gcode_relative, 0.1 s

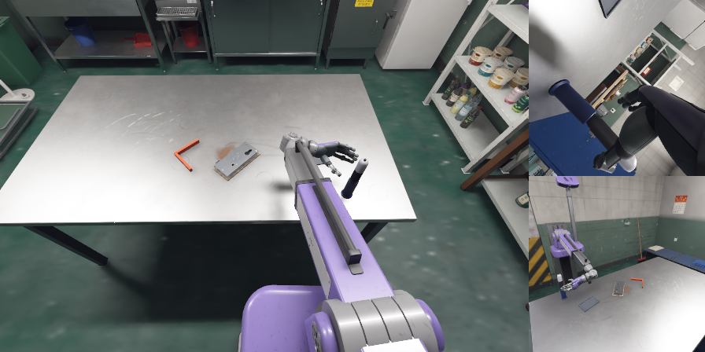R 602 -127 143, -69 -72 -11, 72 -66 -22, 93, tips 15 -10 122, 21 103 119, 4 105 123, -12 106 119, -29 101 98. Base. Head 1 55. Camera 28 172 894, 57 1 -82, 2 -100 0

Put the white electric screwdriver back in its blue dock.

M2
